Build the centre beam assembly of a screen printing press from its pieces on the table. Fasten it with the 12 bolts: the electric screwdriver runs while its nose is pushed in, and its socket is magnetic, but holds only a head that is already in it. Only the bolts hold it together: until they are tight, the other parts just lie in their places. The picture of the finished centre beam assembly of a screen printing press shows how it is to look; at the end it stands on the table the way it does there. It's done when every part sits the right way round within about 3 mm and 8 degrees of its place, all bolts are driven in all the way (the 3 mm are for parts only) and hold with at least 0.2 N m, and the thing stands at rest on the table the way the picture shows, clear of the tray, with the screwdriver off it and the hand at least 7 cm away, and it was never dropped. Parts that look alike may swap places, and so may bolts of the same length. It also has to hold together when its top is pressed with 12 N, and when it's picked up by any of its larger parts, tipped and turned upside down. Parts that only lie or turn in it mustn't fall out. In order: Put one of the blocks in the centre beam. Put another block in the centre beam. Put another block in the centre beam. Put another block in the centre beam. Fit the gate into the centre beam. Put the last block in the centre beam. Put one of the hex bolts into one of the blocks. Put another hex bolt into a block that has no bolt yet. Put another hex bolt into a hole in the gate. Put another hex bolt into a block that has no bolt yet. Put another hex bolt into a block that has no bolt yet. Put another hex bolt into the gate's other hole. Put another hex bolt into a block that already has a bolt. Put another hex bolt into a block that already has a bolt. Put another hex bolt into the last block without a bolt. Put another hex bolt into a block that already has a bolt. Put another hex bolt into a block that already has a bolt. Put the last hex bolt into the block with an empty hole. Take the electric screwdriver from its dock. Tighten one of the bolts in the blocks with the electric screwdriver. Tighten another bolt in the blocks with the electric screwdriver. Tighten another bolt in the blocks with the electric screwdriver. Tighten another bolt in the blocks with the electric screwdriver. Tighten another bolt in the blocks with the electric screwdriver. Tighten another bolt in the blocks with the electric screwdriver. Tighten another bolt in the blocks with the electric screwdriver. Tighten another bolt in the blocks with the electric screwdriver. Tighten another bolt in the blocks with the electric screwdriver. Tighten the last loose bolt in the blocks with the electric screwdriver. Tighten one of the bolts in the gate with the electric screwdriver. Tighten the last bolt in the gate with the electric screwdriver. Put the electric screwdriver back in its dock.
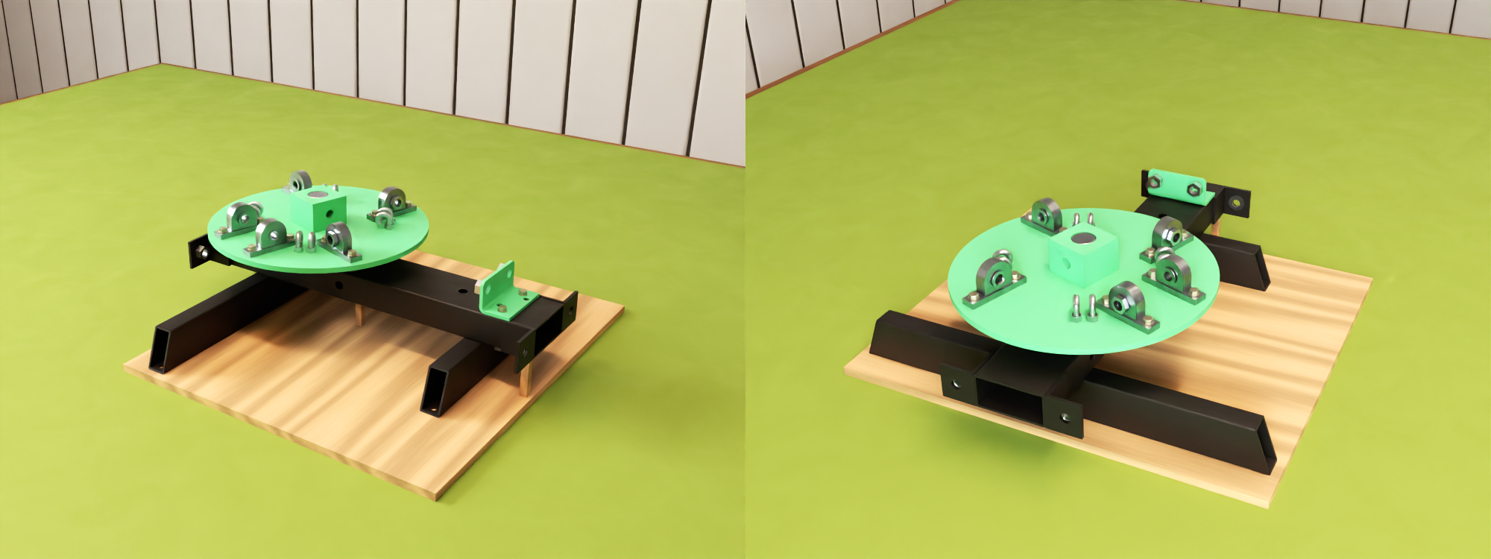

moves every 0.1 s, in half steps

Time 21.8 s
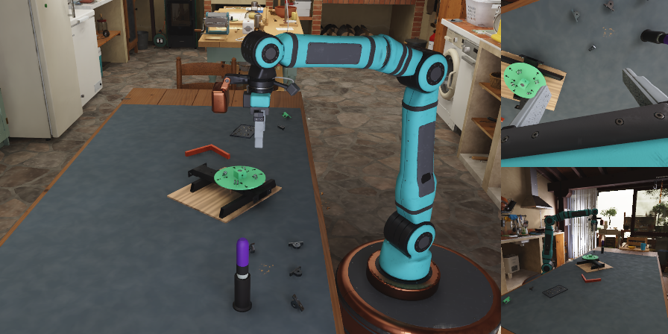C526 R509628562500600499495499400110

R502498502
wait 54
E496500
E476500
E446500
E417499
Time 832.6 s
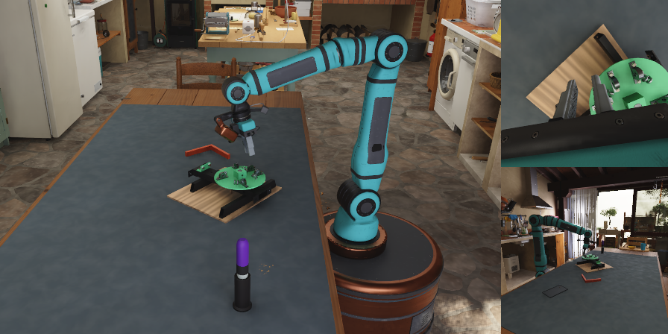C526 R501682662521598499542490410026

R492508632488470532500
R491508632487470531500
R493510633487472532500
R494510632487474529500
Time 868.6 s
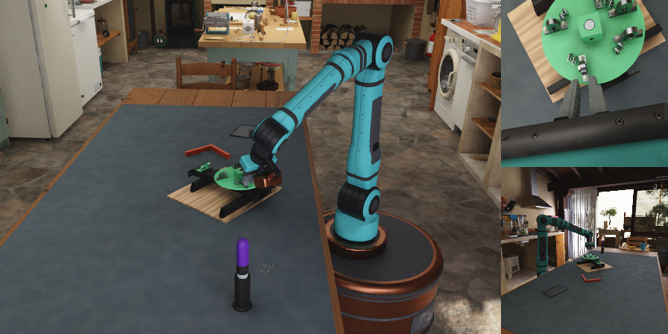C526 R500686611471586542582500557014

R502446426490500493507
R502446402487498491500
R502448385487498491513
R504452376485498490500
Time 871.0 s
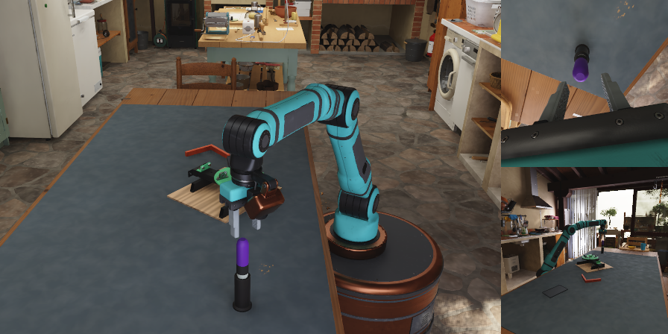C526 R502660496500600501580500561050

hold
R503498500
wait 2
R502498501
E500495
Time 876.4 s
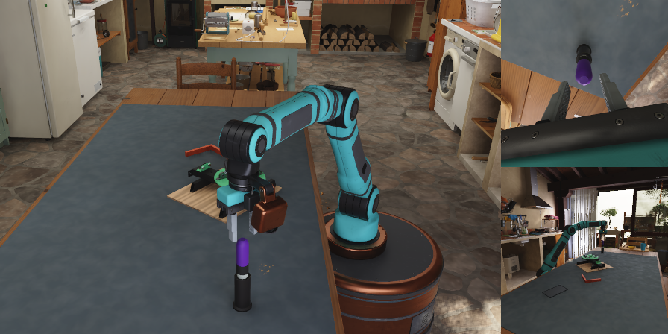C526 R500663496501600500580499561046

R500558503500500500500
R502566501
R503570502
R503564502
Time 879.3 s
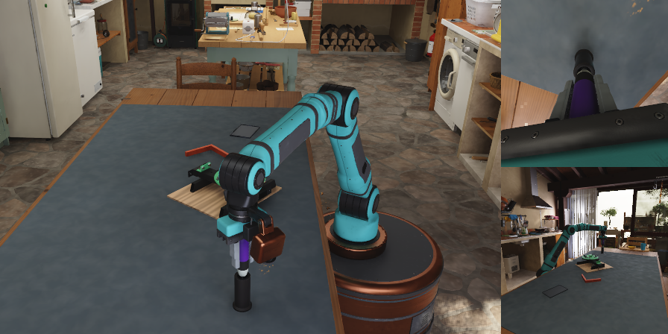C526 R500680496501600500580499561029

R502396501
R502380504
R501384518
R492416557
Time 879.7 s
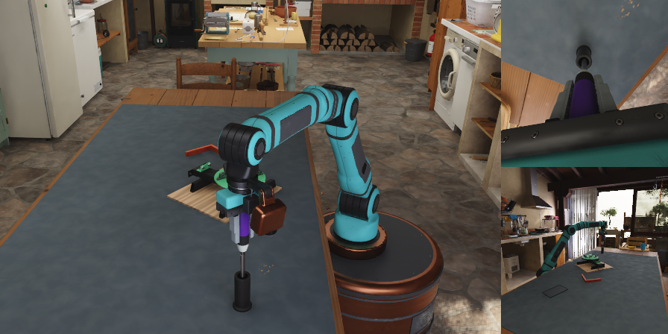C526 R500662497501600500580499561029

R483452595
R480476623
R480486633
R480488636
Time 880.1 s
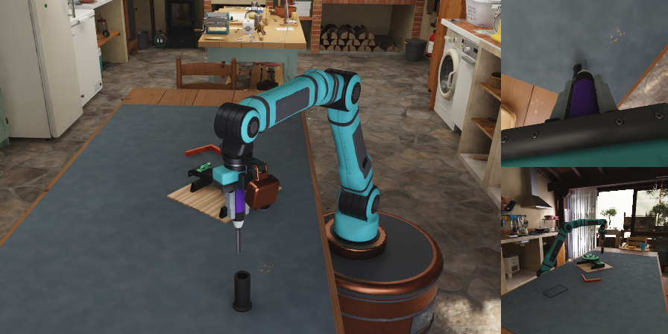C526 R496658516501600500580499561029

R480490636
R476490635
R476490635
R474490633
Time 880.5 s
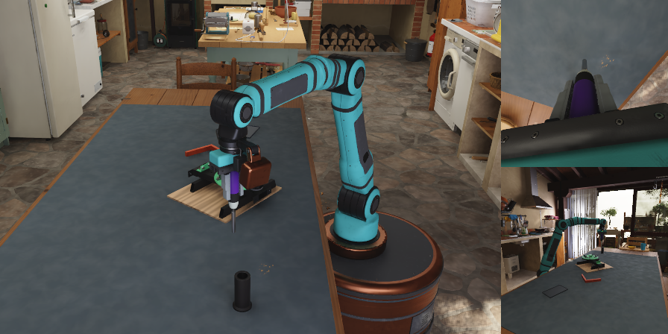C526 R492658537501600500580499561029

R476492635
R477492633
R480494633
R476492635
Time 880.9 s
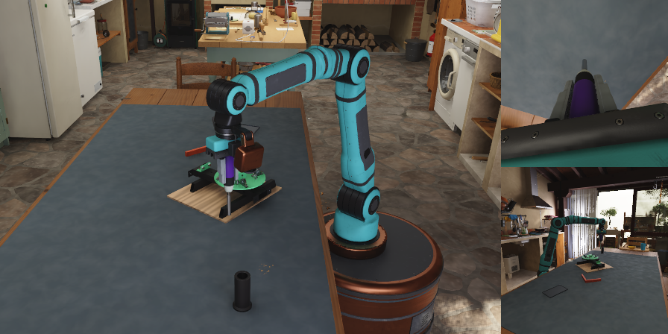C526 R488657559501600500580499561029

R474492638
R474490638
R475492636
R477494633500500503500
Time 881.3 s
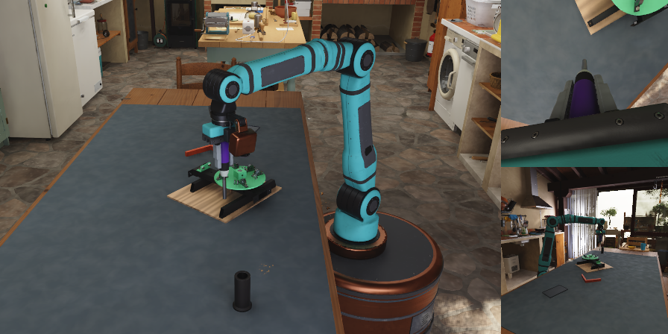C526 R483657581501600500580500561029

R477496633
R475496632
R475496632
R475496632
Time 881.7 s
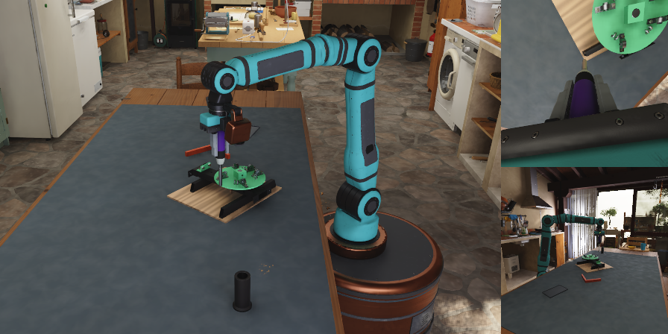C526 R479657603500600499580501561029

R478494629
R480494616
R485498599
R489502577
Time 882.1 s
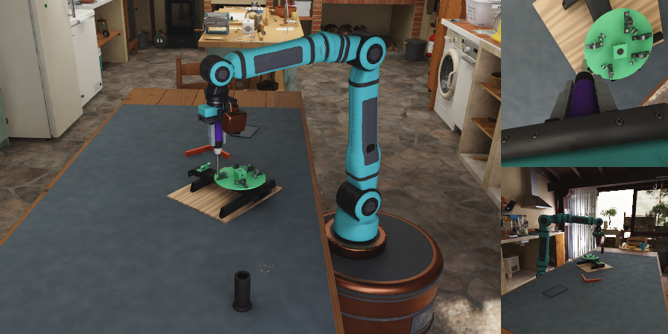C526 R476657621500600500579501561029

R492506554
R497504530
R499500514
hold
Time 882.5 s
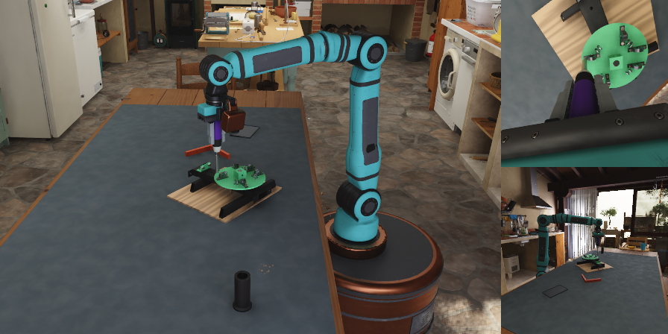C526 R475658626500600500580500561029

hold
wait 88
R503502502
R505510504
R505514504
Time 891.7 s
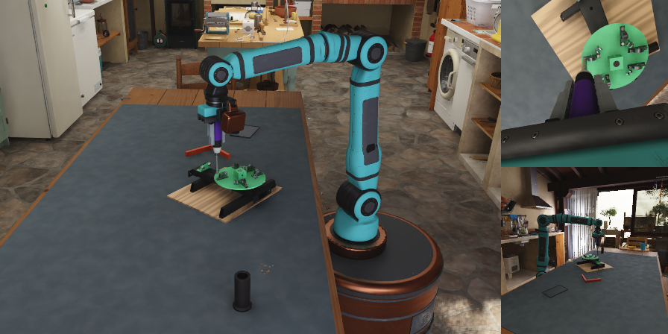C526 R475659626499600500580500561029

R505514504
R503510502
R504506501
hold
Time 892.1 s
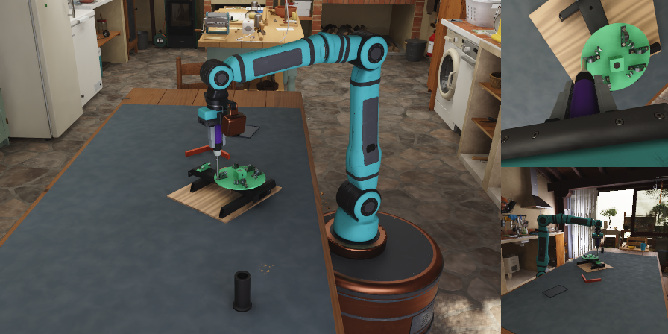C526 R475662626500600500580500561029

hold
R502496501
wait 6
R503500502
R503504502
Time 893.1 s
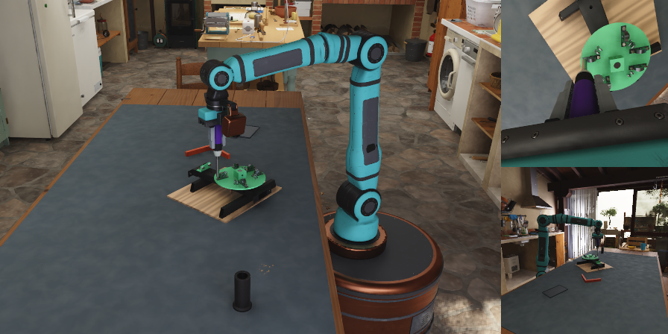C526 R475662626500600500580500561029

R503506502
R502506501
R502506501
R502506501
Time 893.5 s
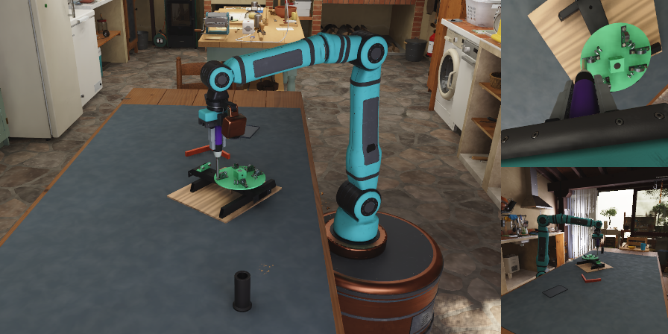C526 R475663626499600500580500561029

R500506503
hold
hold
R502506501
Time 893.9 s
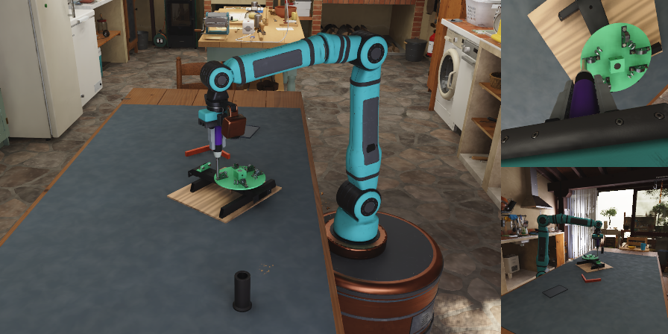C526 R475663626500600500580500561029

hold
hold
R502506501
hold
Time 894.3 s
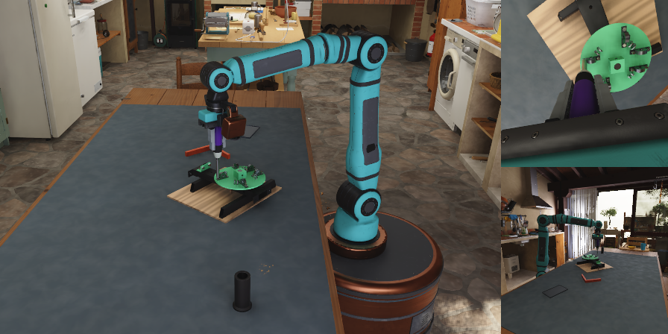C526 R475663626500600500580500561029

hold
hold
R502506501
hold
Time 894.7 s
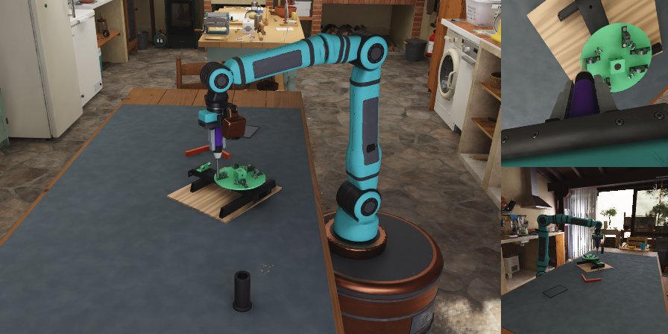C526 R475664626500600500580500561029

R502506501
R502506501
hold
R502506501
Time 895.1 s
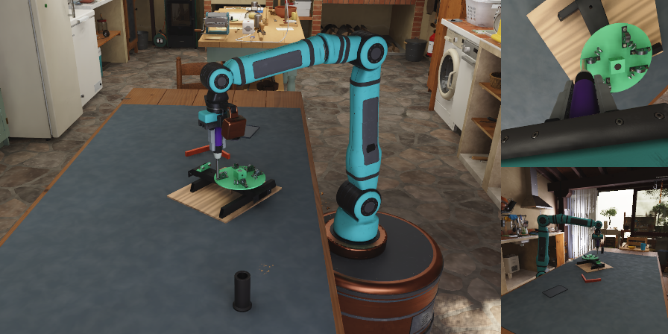C526 R475664626500600500580500561029

R502508501
hold
R502506501
hold
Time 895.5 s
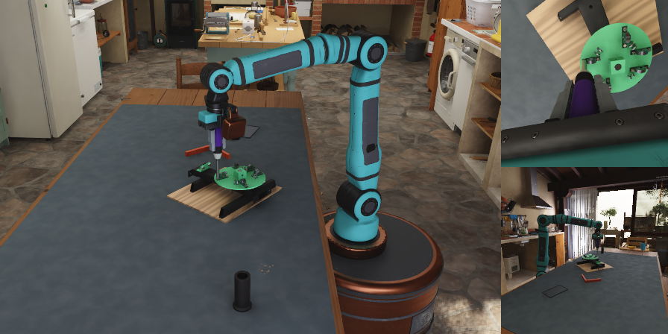C526 R475664626500600500580500561029

R502506501
hold
hold
R502508501
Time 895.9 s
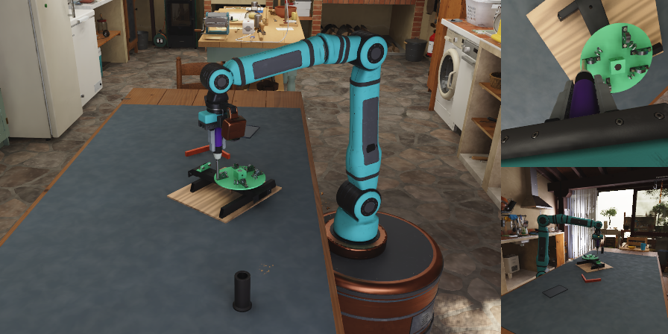C526 R475664626500600500580500561029

hold
R502506501
hold
R502506501
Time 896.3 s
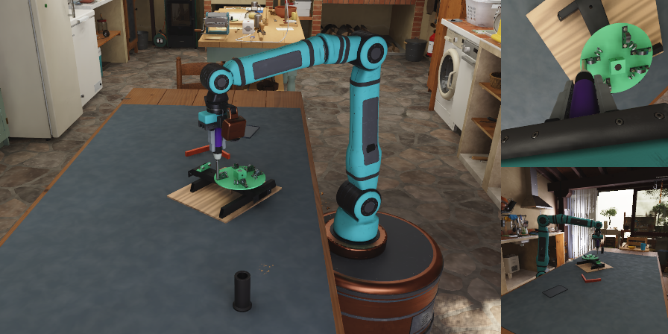C526 R475665626500600500580500561029

hold
R502508501
hold
hold
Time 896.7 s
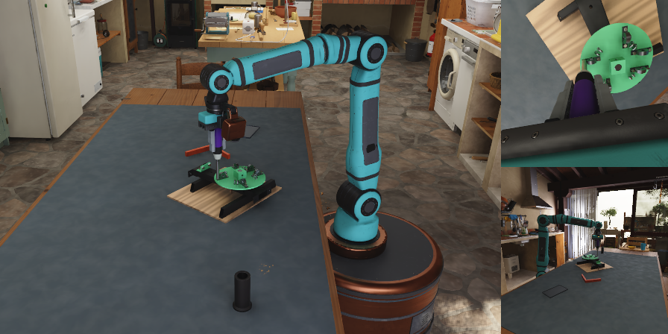C526 R475665626500600500580500561029

hold
hold
R502506501
hold
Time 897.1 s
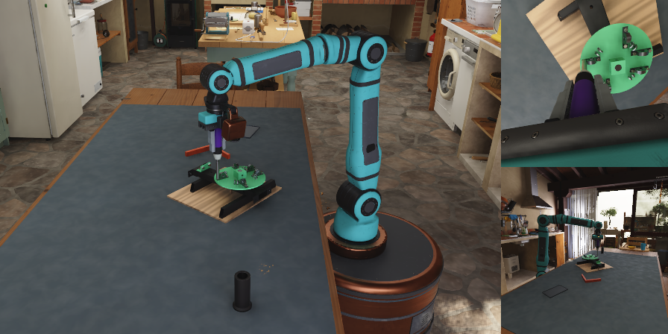C526 R475665626500600500579500561029

R502508501
hold
hold
hold
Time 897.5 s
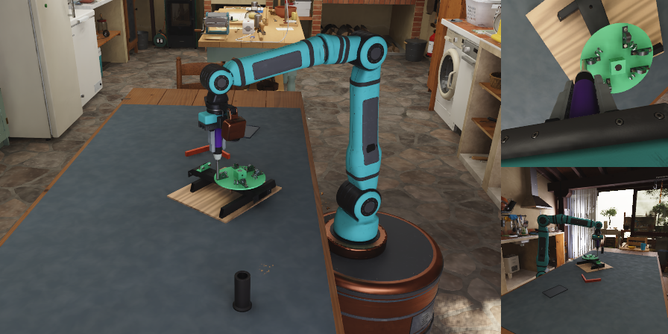C526 R475665626500600500580500561029

hold
hold
hold
hold
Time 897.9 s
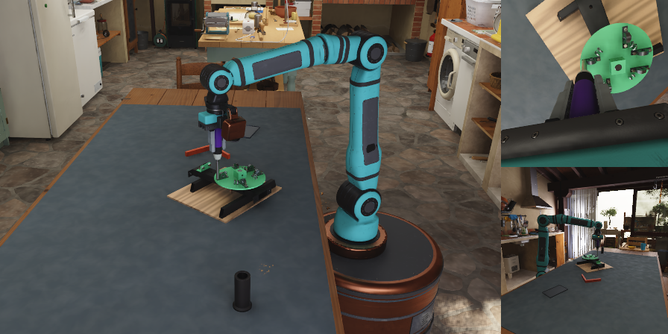C526 R475665626500600500580500561029

hold
hold
hold
hold
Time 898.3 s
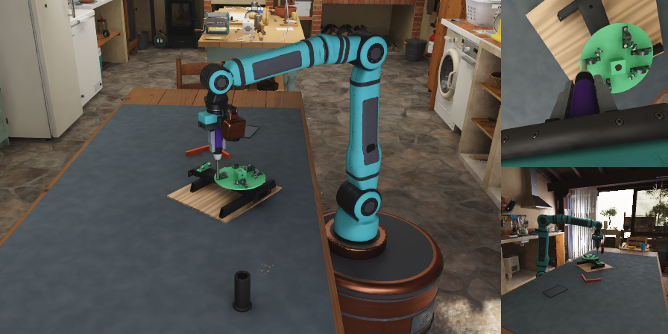C526 R475665626500600500580500561029

hold
hold
hold
hold
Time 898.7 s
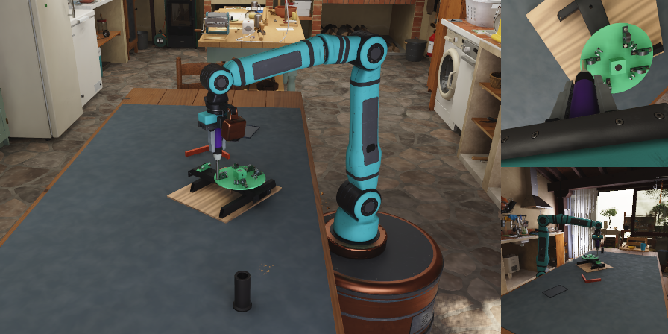C526 R475665626500600500580500561029

hold
hold
hold
hold
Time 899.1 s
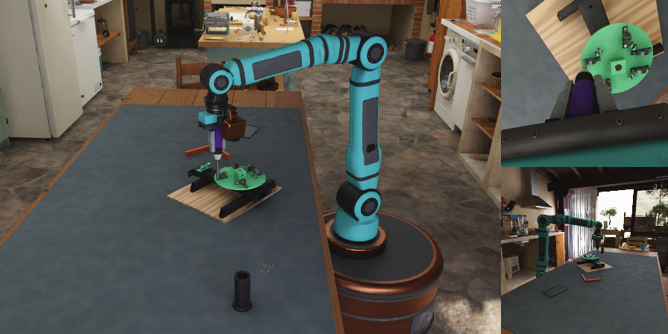C526 R475665626500600500580500561029

hold
hold
hold
hold
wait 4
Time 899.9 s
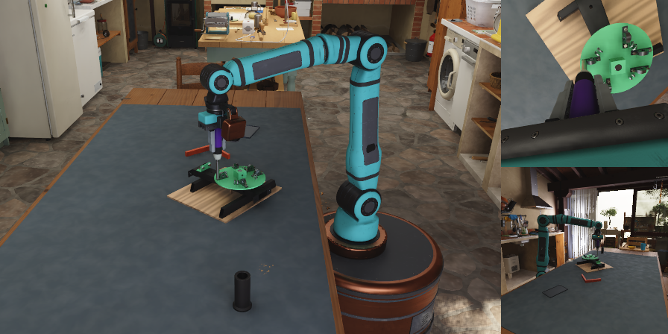C526 R475665626500600500580500561029

hold
hold
hold
hold
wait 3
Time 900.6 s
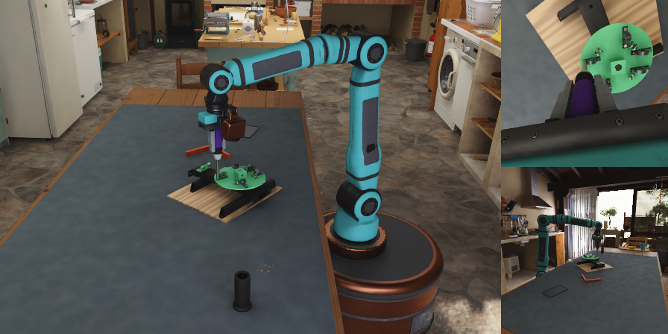C526 R475665626500600500580500561029

hold
hold
hold
hold
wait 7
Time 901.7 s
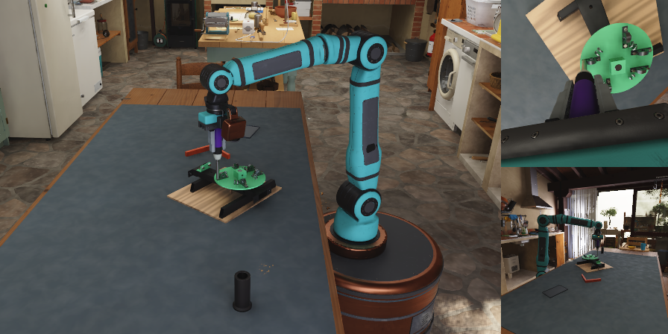C526 R475665626500600500580500561029

hold
hold
hold
hold
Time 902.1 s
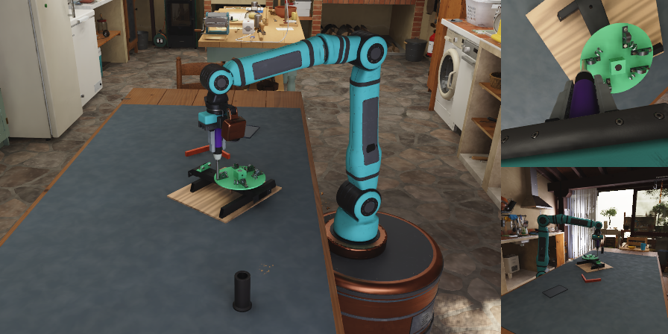C526 R475665626500600500580500561029

hold
hold
hold
hold
hold
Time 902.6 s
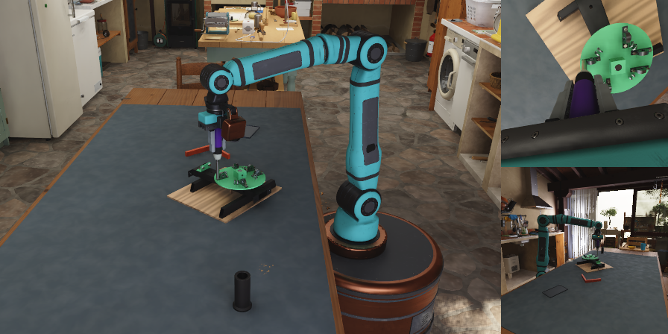C526 R475665626500600500580500561029

hold
hold
hold
hold
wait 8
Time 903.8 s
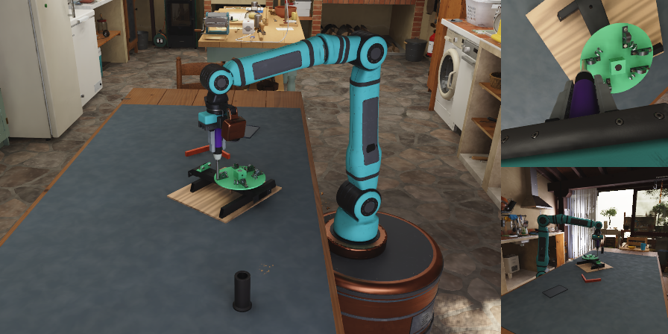C526 R475665626500600500580500561029

hold
hold
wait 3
R502500501
R502490501
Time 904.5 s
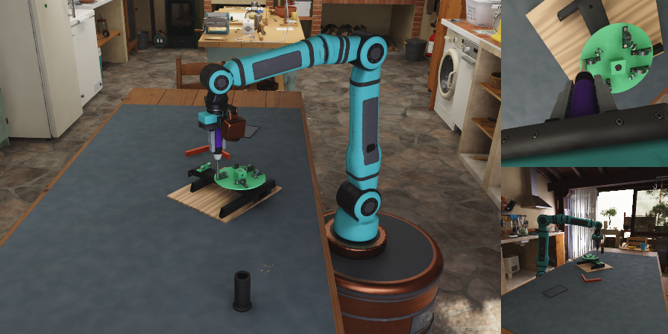C526 R475665626500600500580500561029

R502480501
R502472501
R503460502
R508446503
